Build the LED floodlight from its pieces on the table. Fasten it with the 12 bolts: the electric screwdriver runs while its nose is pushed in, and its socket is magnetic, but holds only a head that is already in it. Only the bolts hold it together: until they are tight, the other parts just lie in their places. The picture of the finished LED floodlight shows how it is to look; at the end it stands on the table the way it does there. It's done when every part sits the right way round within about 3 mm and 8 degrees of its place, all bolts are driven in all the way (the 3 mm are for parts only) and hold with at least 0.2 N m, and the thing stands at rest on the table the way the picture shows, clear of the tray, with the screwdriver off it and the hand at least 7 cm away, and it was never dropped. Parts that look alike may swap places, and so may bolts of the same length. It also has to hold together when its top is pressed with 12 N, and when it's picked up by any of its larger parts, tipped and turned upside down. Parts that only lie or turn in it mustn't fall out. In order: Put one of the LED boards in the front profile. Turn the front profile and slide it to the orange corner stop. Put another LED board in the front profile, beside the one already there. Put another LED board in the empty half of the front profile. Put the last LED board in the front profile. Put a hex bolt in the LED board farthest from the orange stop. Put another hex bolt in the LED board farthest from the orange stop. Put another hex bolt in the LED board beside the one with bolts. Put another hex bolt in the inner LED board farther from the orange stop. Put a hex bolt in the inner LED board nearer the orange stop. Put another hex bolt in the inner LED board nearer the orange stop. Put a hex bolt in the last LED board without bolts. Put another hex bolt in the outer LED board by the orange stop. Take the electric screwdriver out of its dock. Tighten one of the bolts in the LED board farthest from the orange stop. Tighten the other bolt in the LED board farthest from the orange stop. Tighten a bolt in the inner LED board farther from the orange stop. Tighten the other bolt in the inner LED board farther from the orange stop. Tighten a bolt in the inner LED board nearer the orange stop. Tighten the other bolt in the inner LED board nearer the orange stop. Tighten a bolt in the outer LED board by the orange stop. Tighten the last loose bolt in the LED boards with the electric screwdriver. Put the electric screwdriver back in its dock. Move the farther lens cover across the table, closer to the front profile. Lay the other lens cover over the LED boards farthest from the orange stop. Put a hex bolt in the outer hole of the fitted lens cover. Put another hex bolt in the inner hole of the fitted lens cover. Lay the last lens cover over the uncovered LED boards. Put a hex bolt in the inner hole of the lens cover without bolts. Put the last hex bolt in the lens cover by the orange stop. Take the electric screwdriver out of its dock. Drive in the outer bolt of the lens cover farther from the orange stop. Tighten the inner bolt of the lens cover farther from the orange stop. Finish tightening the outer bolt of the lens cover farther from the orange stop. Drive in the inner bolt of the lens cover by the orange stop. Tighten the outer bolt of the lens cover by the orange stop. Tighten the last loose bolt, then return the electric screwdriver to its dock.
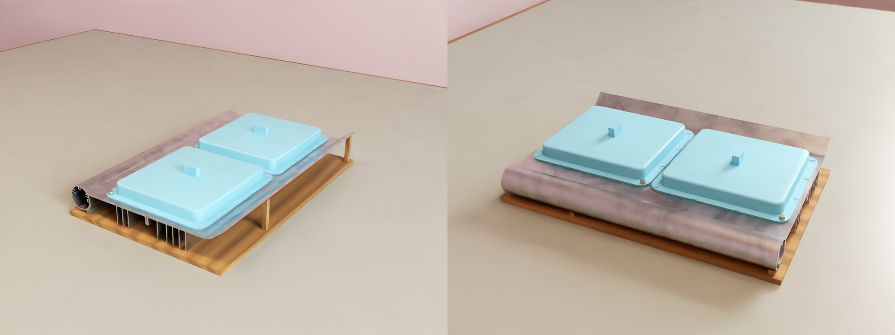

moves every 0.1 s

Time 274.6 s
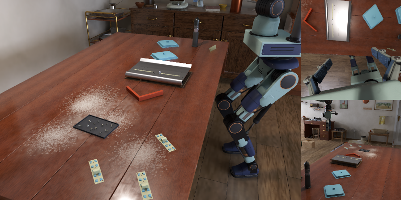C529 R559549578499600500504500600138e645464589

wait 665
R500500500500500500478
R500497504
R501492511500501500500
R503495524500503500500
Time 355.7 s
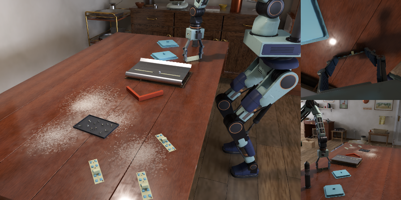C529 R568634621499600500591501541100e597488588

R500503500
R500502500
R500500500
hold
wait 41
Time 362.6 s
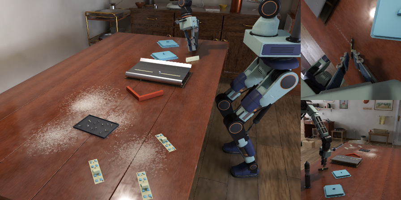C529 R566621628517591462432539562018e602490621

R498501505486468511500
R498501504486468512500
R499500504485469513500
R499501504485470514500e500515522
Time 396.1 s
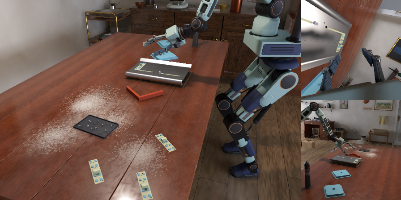C529 R500604571420551531440431459085e598492567

R511493493470519502540
R510494493470520502538
R510495493471520502500
R510495494472521501500
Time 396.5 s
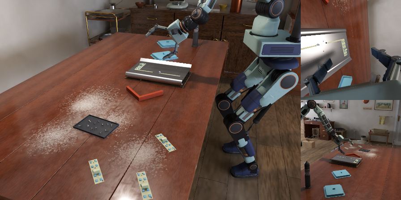C529 R505601568427562528439422513138e602486572

R511497494473522501500
R510497493473523501500
R511498493474524500500
R510498494474525500500
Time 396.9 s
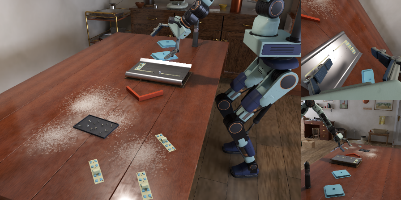C529 R510599565434571525455436562137e605482576

R511499493475525500500
R511498494476526500500
R511499493477527499500
R511501494478527499500
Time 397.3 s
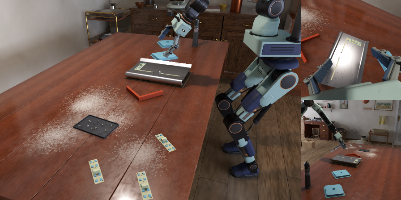C529 R515599562444580521493470595137e607480579

R511501493478528499500
R511501494479529499500
R511502494480529498500
R512503493481530497500
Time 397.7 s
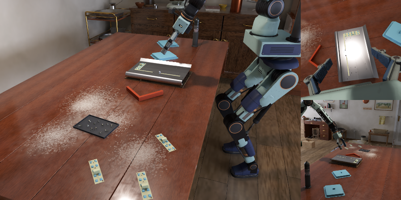C529 R520600559454587517536501593137e608479580

R511503493482530497500
R510504493483530497500
R510506494484531497500
R510506494484531496500
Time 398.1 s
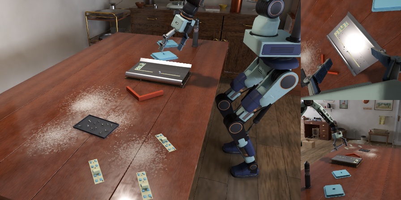C529 R524601556463592514571519568137e608480580

R510507494485532496500
R509508494486533496500
R510510494487533495500e493505501
R511512495488533495500
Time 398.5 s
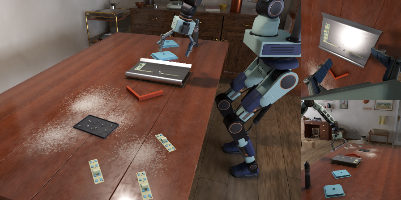C529 R529606553475597508596524513137e606481580

R510516495490531495500
R507518494492527495500
R505518496494519496500
R504518498497511498500
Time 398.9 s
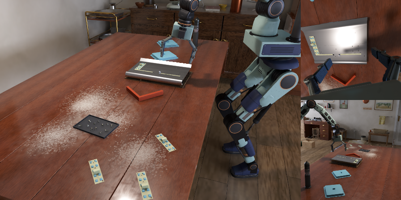C529 R532613551483599505596517476137e602485579

R503513499
R501506499500501500500
hold
hold
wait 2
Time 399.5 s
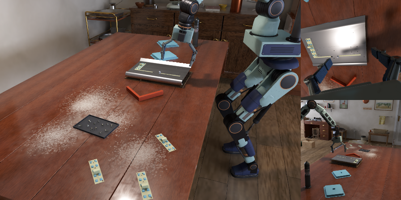C529 R532616551484599505595517474137e600486577

hold
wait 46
R500502500
R499510500
R498520500
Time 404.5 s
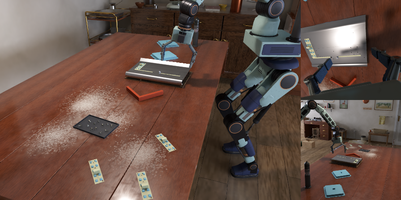C529 R532619551484599505595517474137e600487577

R496529500e484516495
R496531501
R496526501
R497517499500500501500
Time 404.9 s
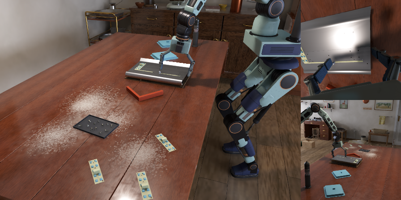C529 R530630551484599505595517474137e593494575

R498511500
R498507500
hold
hold
hold
